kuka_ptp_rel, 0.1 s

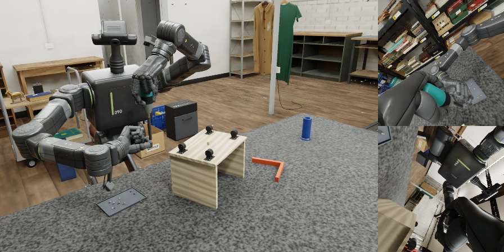R joints 88 40 -79 69 -11 90 4, 520 -89 214, 15 99 -7, -99 16 4, 0, tips 18 39 106, 19 51 108, 7 45 63, -10 43 56, -22 42 51. L joints 124 6 -81 58 120 -77 -21, 523 -97 356, -1 0 -100, -17 99 0, 29, tips 15 -23 124, 24 -66 125, 6 -66 125, -10 -43 56, -22 -42 51. Torso joints 183. Base. Camera 1336 -492 600, -77 53 -35, 57 82 -4

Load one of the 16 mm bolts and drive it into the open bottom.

R: PTP_REL {A1 -0.54, A2 -0.28, A3 -0.23, A4 -0.57, A5 -0.09, A6 0.24, A7 -0.51}
L: PTP_REL {A1 0.37, A2 0.83, A3 -1.57, A4 2.40, A5 -1.43, A6 2.05, A7 5.03}
L: GRIP(14.3)
SET_torso({t1 3.7})
